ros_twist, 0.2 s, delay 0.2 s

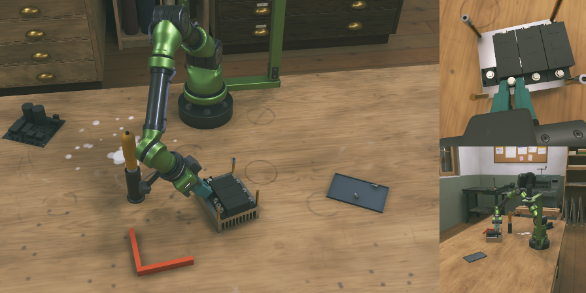R 404 -49 72, -18 55 -82, 95 32 0, 11. Camera 1372 -139 1070, -74 10 -66, 13 99 0

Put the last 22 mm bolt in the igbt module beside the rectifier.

twist: {linear: {x: -0.001, y: 0.004, z: -0.014}, angular: {x: 0.00, y: 0.00, z: 0.00}}
gripper: {position: 0.000}
